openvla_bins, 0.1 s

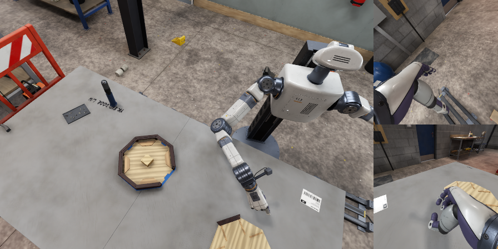R 380 376 906, 55 44 71, 11 80 -59, 12, tips 17 28 105, 18 66 107, 7 43 70, -10 40 63, -21 39 56. L 1325 396 960, -19 56 81, -63 -70 34, 96, tips 15 12 123, 21 -104 125, 4 -106 125, -13 -107 122, -28 -105 102. Base. Camera 1048, 5 -54 -84

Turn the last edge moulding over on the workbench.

126 141 125 127 115 132 26 128 128 128 128 128 128 128 128 128 128 128 128 128 128 128 128 128 128 128 128 128 255 128 128 128 128 128 128 128 128 128 128 128 128 128 128 128 128 128 128
